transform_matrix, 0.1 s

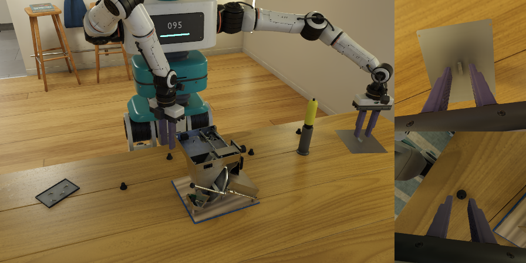R 235 -59 66, -1 0 -100, 86 52 0, 30. L 349 712 36, -1 0 -100, -26 -97 1, 34. Base. Camera 1229 -258 753, -81 25 -53, 30 96 0
right matrix: -0.518 0.855 -0.005 0.235 0.855 0.518 0.001 -0.059 0.004 -0.004 -1.000 0.066; gripper: 0.030
left matrix: 0.967 -0.255 -0.007 0.349 -0.255 -0.967 -0.004 0.712 -0.006 0.005 -1.000 0.036; gripper: 0.034
base: 0.000 0.000 0.000

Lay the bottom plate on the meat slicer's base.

left matrix: 0.967 -0.255 -0.006 0.348 -0.255 -0.967 -0.002 0.711 -0.005 0.003 -1.000 0.023
